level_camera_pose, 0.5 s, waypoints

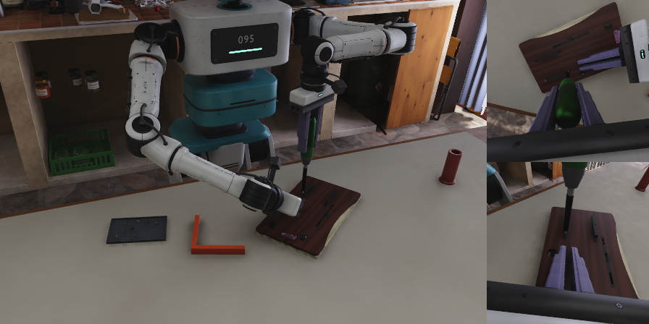R 161 742 1011, 47 57 67, 82 0 -58, 9. L 183 588 1063, 0 100 0, -71 0 -70, 32. Base. Camera 774, 1 52 85, 100 -2 0
R540685503547557567582500442009 L546647516500600500429500430032 B500500500

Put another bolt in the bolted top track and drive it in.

R540686503547557567582500442010 L546648516500600500429500430000
